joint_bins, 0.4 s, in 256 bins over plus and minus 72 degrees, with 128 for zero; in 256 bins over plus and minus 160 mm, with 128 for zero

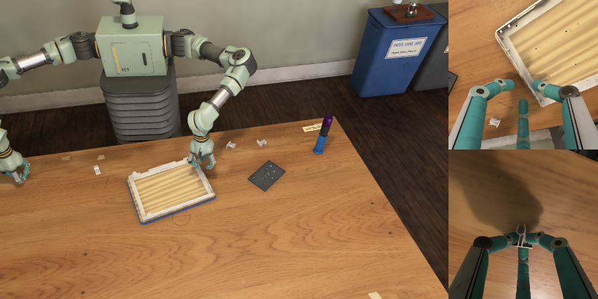R joints 90 63 -111 83 -111 82 91, 492 -471 24, 0 0 -100, 9 100 0, 11, tips 0 -16 145, 11 7 145, -10 6 144. L joints 108 44 -125 97 -102 79 -45, 514 286 97, 0 0 -100, 36 -93 0, 35, tips 0 26 147, 22 -13 146, -22 -13 146. Torso joints 304. Base. Camera 1437 295 1165, -68 6 -73, 7 100 2

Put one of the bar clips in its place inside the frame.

140 131 128 137 135 134 101 0 128 128 128 128 128 128 128 128 128 134 128 129 129 130 134 125 64 128 128 128 128 128 128 128 128 128 129 128 128 128
